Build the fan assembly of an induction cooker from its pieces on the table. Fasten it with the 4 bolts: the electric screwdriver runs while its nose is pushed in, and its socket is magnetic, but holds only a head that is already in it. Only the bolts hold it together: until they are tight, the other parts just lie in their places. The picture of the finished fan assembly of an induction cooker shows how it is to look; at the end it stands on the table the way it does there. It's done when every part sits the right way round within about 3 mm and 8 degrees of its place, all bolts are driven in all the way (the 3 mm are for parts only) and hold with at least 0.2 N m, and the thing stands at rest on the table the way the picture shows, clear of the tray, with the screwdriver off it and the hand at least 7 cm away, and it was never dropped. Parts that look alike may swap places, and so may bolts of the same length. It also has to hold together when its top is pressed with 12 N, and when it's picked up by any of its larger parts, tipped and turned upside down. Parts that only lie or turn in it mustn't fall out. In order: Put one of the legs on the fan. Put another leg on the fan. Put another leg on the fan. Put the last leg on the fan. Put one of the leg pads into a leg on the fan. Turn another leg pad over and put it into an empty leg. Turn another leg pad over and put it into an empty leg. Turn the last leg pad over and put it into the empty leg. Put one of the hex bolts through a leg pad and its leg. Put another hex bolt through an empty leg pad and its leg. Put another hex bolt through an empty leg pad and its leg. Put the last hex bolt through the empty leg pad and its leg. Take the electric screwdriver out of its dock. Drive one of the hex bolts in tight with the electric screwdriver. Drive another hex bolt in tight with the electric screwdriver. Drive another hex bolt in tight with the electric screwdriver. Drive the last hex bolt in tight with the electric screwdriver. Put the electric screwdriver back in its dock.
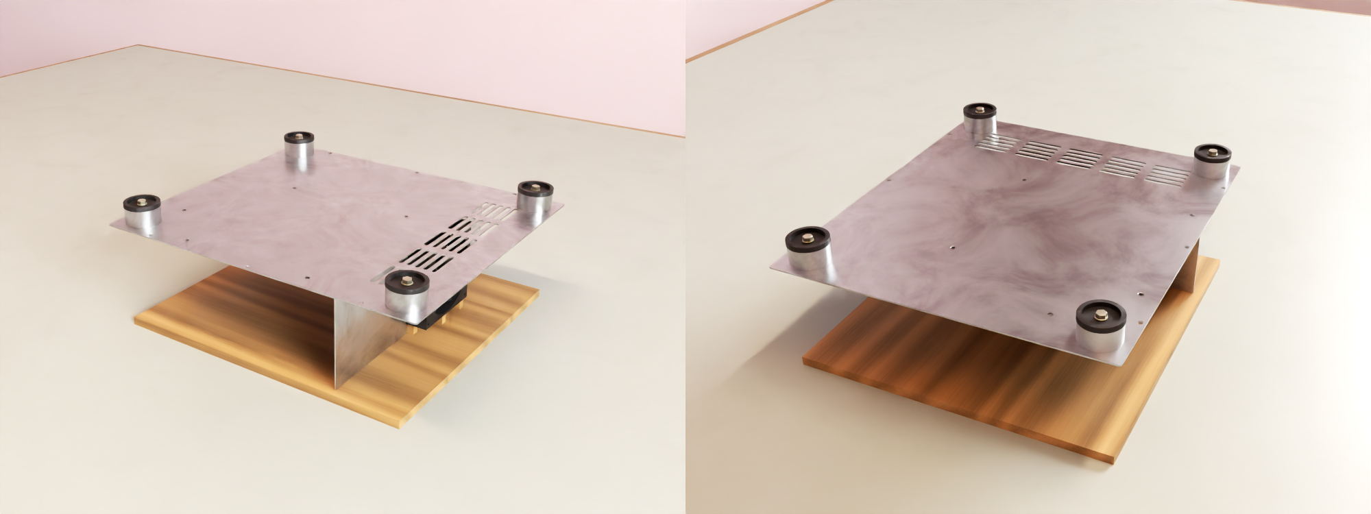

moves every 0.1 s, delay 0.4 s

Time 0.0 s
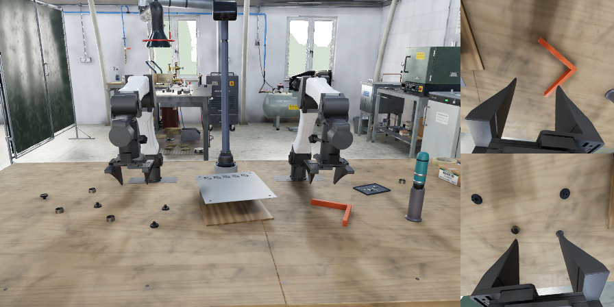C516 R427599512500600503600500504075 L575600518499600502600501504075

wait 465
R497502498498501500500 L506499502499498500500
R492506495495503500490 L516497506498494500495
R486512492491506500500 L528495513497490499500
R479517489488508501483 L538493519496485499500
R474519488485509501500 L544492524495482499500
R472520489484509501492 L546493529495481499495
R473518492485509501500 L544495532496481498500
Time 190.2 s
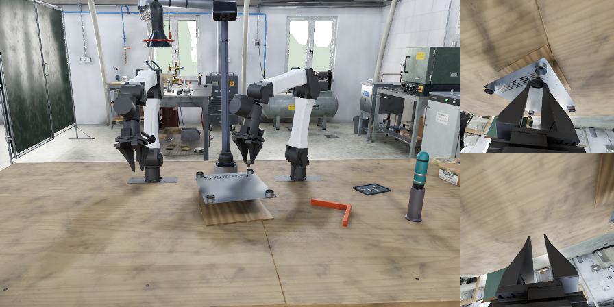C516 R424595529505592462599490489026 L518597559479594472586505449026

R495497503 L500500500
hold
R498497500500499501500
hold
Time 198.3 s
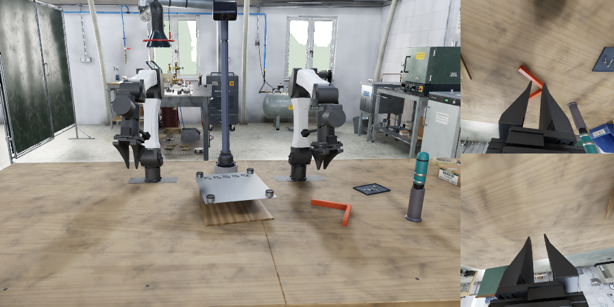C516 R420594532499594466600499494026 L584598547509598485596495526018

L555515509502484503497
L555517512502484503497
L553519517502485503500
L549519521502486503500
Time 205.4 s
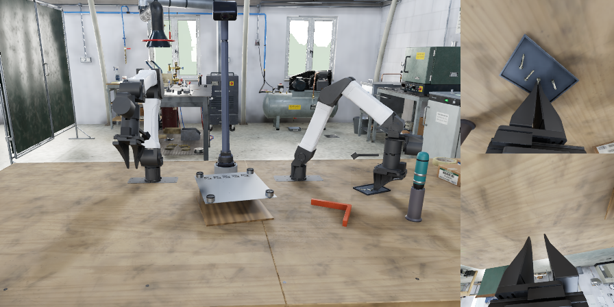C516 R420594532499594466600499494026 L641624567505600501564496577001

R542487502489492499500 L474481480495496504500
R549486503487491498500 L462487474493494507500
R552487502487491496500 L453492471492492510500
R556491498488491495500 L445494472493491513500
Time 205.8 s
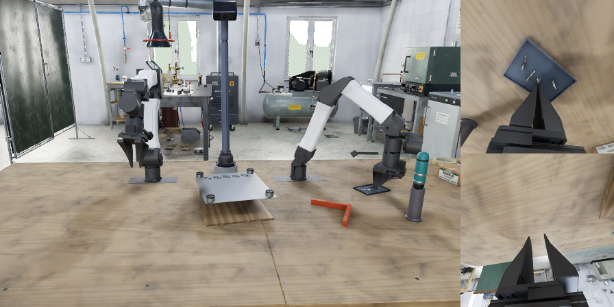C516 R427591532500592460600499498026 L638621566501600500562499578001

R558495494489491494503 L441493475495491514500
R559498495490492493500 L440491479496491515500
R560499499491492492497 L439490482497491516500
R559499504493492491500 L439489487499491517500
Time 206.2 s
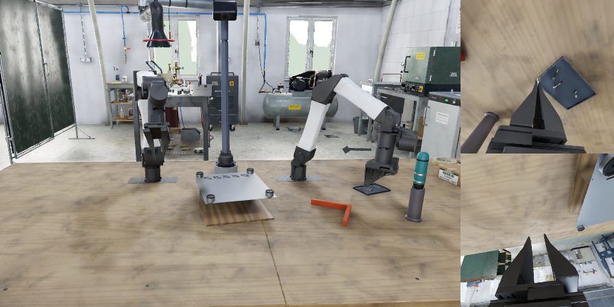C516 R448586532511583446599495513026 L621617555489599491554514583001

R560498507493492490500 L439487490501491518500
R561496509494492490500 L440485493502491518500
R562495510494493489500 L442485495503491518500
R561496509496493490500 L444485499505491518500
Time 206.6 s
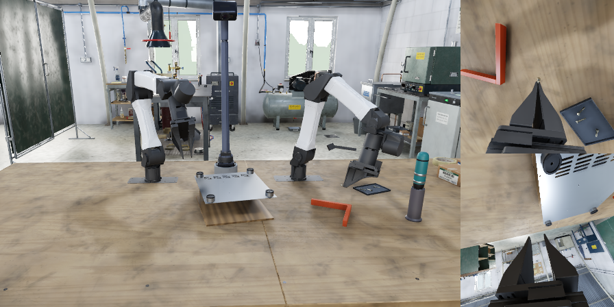C516 R471584531527573438596486526025 L599614547471594485539527588001

R562496509496494490503 L446484502507492518500
R562497512497494490500 L450483506509493517500
R561498515497494489497 L453483508510493517500
R560499519498494489500 L456484510511493516500
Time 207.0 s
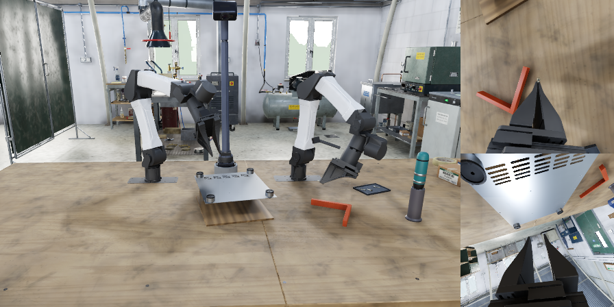C516 R494583535544564437590475537025 L576609545451586484521530593001

R556500521499494490497 L460485511511494515500
R551501522499495491500 L465485512511495514500
R544503520499496492500 L469487512511495513500
R533509516500497495500 L475489511509496510500
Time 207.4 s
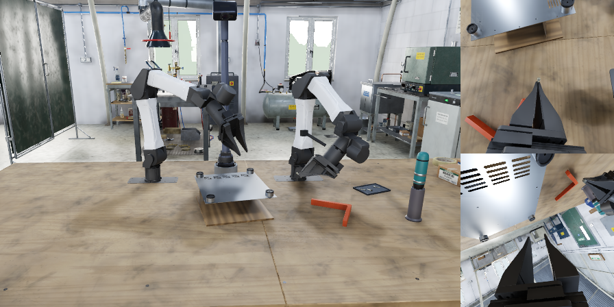C516 R517583541557556439582466545025 L558603548434575489507521598001

R524514511 L481491509507497508500
R517515506500499499500 L486493507506498506500
R513513502 L489494507506499505500
R508509500 L492496505
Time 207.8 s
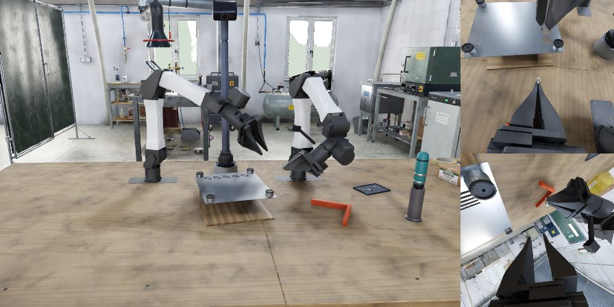C516 R533586549565550443576459550024 L547598552424564494498507600001

hold
R502504501
R501505501501500500500
hold
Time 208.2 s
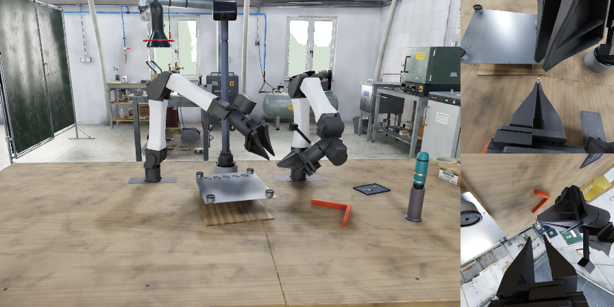C516 R538590550566550444575458551024 L543597554420561497496501600001

hold
R501505501
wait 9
R501505501
R503508502
R505511502501500500497
R506513503
R505512503501500499497
R505511502500500499497
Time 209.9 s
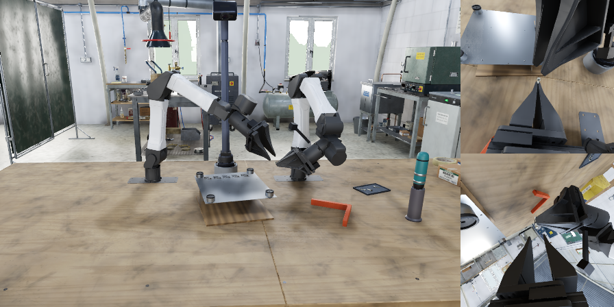C516 R538590550566549444575458551024 L543597554420561497496501600001

R504510501
R503509500
R501508500
hold
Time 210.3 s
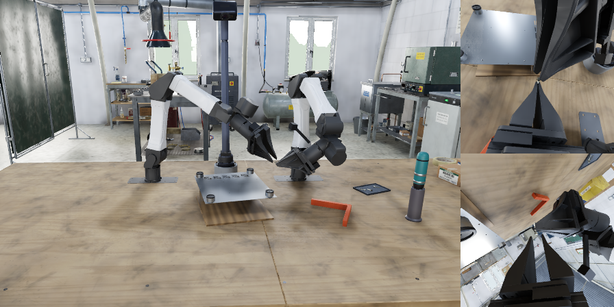C516 R540593551567548444574456551018 L543597554420561497496501600001

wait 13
R500506500499499500500
R499504500498499500493
hold
L498497502501499502500
R499503501500500500496
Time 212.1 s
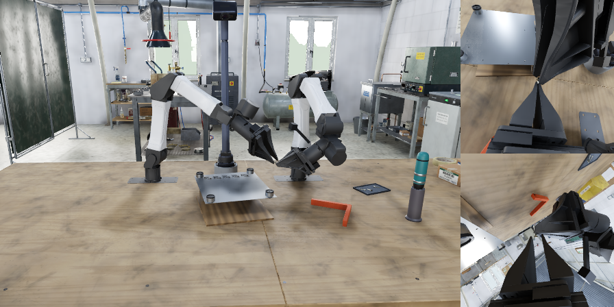C516 R541594551568548444574456551017 L543597554421561497497501600001

hold
R500502501500499500497
hold
hold
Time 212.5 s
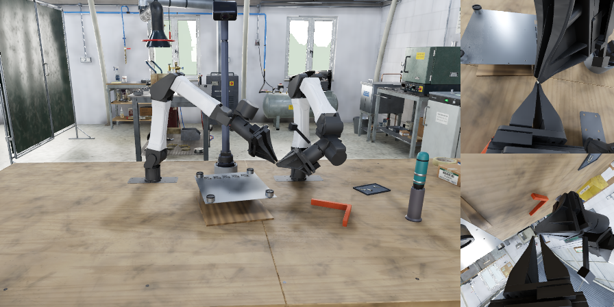C516 R541594550568547443573457552006 L543597553421561496496501600001

R500502502
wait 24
L497497502501500502515
L497497502501500502513
hold
L498497502
R499501502 L499497502
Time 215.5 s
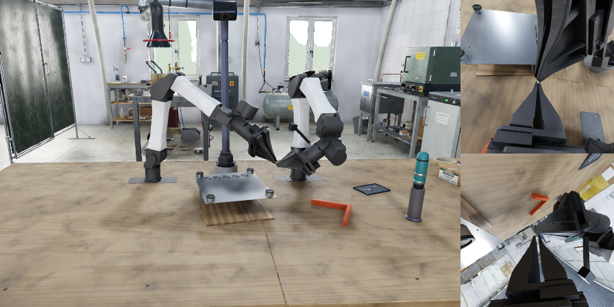C516 R541594550568547443573457552006 L543597553421561496496501600001

R497492499 L506497500500500501500
R496483495499499501500 L516497497498500499495
R498482486498497505500 L528500493496500495500
R503485474497496509500 L536504490494500491500
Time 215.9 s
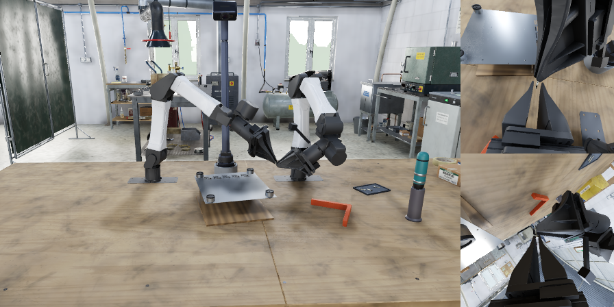C516 R541594550568547443573457552006 L543597554421561497496501600014

R506489462496494512500 L544511487492500487500
R506496456496493516500 L552516485491500483500
R501502451498492518500 L558519487492501481500
R496505449499491519500 L562519491493501480500
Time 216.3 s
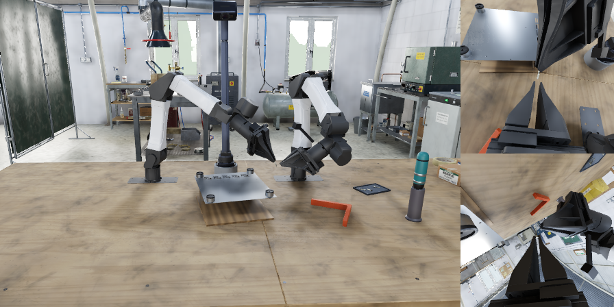C516 R539591547566550445574462555006 L550597552423564494496504600009

R490506448500490518500 L564518495495501480500
R485506449501490517500 L565516499497501481500
R482506453501490515500 L565516504498501482500
R481506460502491512500 L564515510500501482500
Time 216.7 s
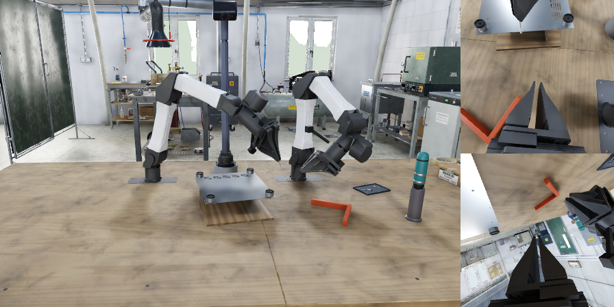C516 R541588533562558447575477562006 L567602548436576488498515599009

R483510471502493509500 L563514514502501483500
R488513481502495506500 L563512517503501483500
R492513490500497502500 L563511521504500484500
L561509525505500485500
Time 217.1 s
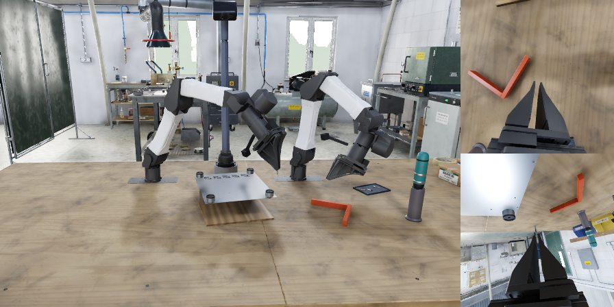C516 R536590511553572456568495573006 L594609547460590484504520598009

R498505499499499499500 L558508529506500486500
L555507532507500487500
L549505533508500489500
R500495501 L544505533508500490500
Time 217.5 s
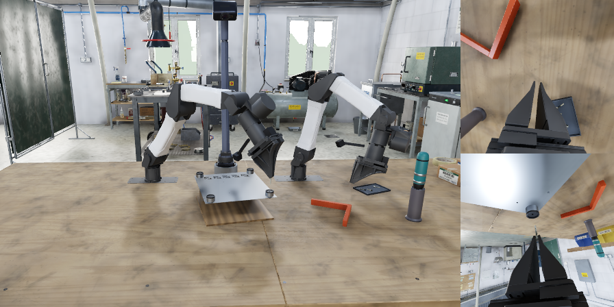C516 R532593505551576459564498577006 L618613554480597488509514599009

L532508528506500493500
L521512522505500496500
L512515513
L506516507
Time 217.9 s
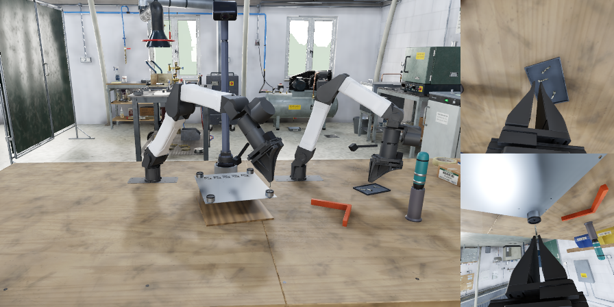C516 R531595505551576459564498577006 L637615566496600497510503599009

L502513504
hold
hold
L498504503
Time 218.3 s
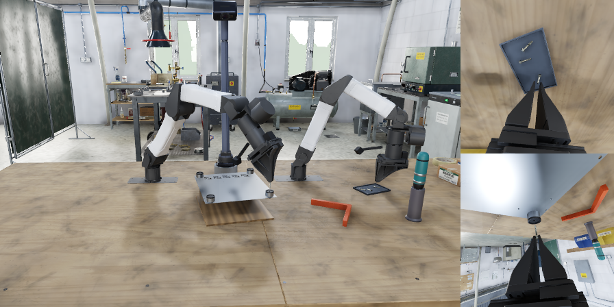C516 R531595505551576459564498577006 L645619573502600502510498599009

hold
hold
hold
hold
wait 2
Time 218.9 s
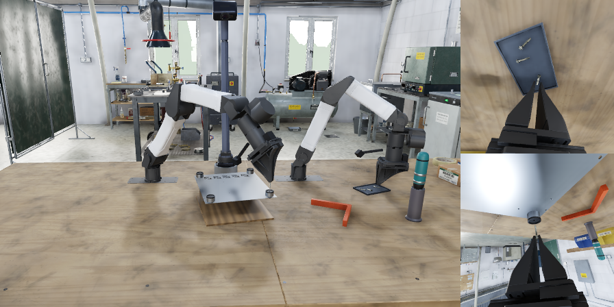C516 R531595505551576459564498577006 L645621573502600502510498599009

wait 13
R499498501500499500500 L499507502501501501500
R499502502500499501500 L499510502501503501500
R499503501 L499512503
R499503499 L500511503
R501503501 L499509502
R500504500500500500500 L499508501
R500505499
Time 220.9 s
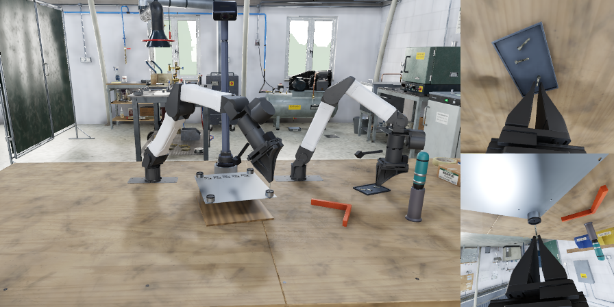C516 R531596505550576460564498577006 L645623574502600502512498599009

R500505500
R500504500
hold
R501503501
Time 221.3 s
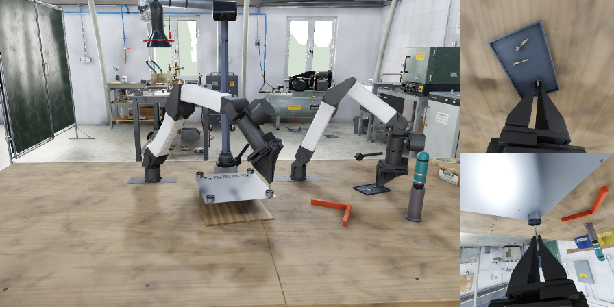C516 R531596505550576460564498577006 L645624573503600502513498599009

R501503500
R500503499500501500500
R500503501
R500504500
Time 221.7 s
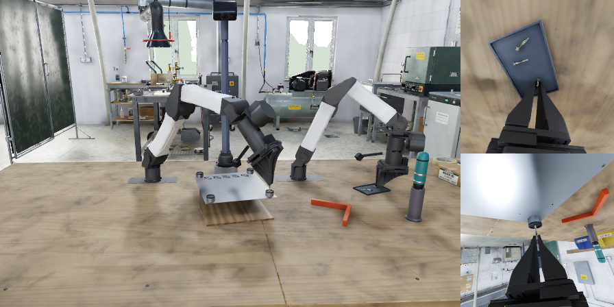C516 R531598505550577460564498577006 L646624573503600502512498599009

R500504500500500500500
R500503500
hold
hold
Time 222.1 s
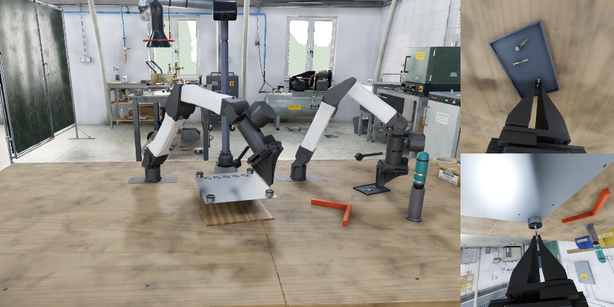C516 R531598505550577460564498577006 L645624573503600502512498599009

L499505502501500501497
hold
hold
L498505501500500501497
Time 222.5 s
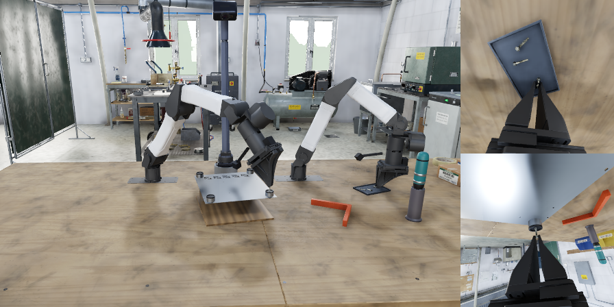C516 R531599505550577460564498577006 L645624573503600502512498599009

hold
hold
hold
hold
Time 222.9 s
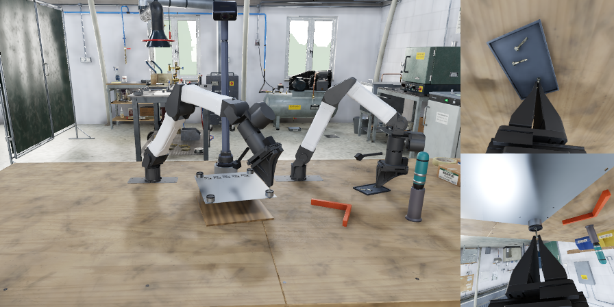C516 R531599505550577460564498577006 L646624574503600502512498599002

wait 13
R500501500
R500504500500499500500
R501506501
R501505501
R500505500
R500505501
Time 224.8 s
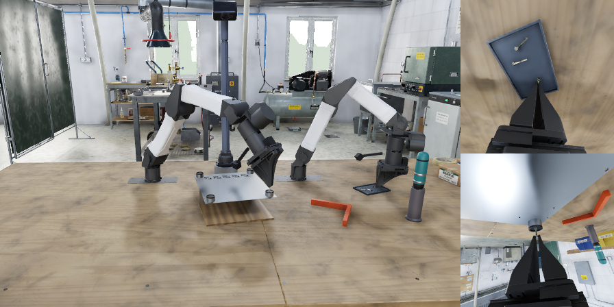C516 R531600505550577460564498577006 L646624574503600502512498599001

R499504500
R500504502500500501500
R499504502
hold
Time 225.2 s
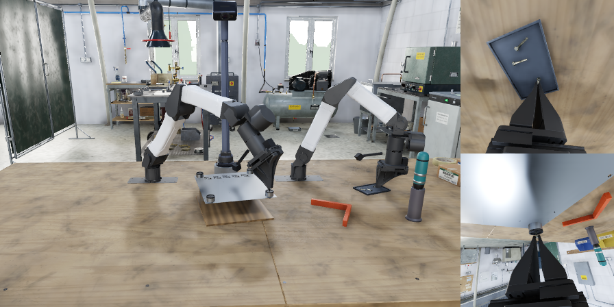C516 R531601505550576460564498577006 L646624574503600502512498599001

R499504502
hold
hold
hold
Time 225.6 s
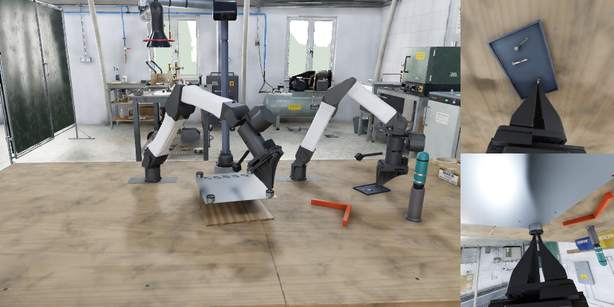C516 R531601505550576459564499577006 L646624574503600502512498599001

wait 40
R499504502501500501514
R499504502501500501512
hold
R499503501
